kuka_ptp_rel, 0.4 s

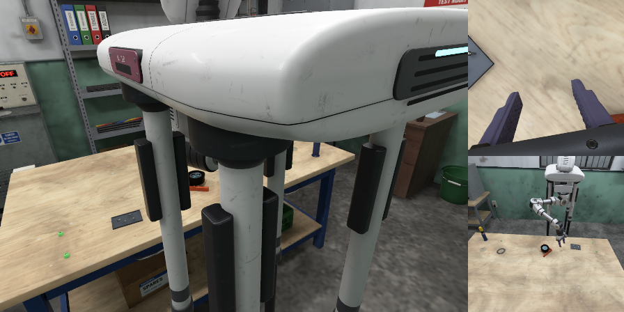R joints 66 97 -106 122 -93 54 3, 687 7 111, 20 25 -95, 80 -61 0, 61. Torso joints 674. Base. Camera -355 295 678, 76 -50 -42, -56 -83 -2

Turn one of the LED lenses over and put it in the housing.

PTP_REL {A1 -5.63, A2 -5.26, A3 1.12, A4 0.20, A5 -0.31, A6 -5.31, A7 -8.37}
GRIP(43.9)
